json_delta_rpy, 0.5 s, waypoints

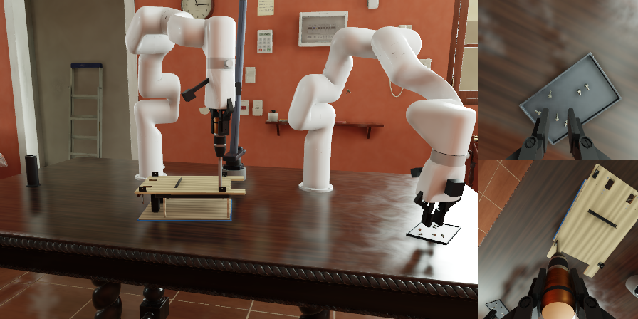R 470 78 268, 1 -1 -100, -75 -66 0, 34. L 456 639 52, -15 -7 -99, -43 90 0, 26. Camera 1505 368 386, -96 -22 -19, -22 97 1

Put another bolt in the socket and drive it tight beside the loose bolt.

{"right": {"position": {"x": 0.3, "y": -0.5, "z": -6.3}, "rotation": {"roll": 0.1, "pitch": 0.1, "yaw": 0.0}, "grip": 0.27}, "left": {"position": {"x": -0.1, "y": 0.0, "z": 0.0}}}
